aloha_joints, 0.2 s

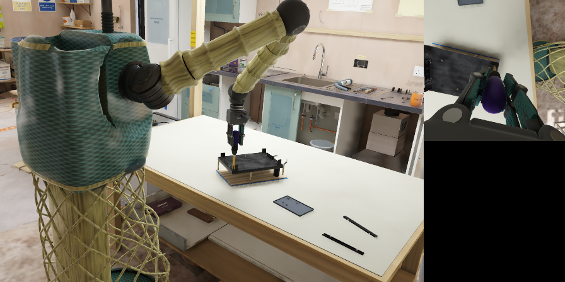R joints 136 44 22 133 94 47 11, 529 -261 222, 1 0 -100, -84 54 -1, 32. Torso joints 740. Base. Camera -808 -1196 800, 73 59 -34, 64 -77 4
[2.375, 0.773, 0.388, 2.327, 1.647, 0.818, 0.189, 0.29, 0.740, 0.000, 0.000, 0.000]

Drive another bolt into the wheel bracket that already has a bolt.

[2.368, 0.771, 0.386, 2.325, 1.639, 0.814, 0.194, 0.00, 0.740, 0.000, 0.000, 0.000]
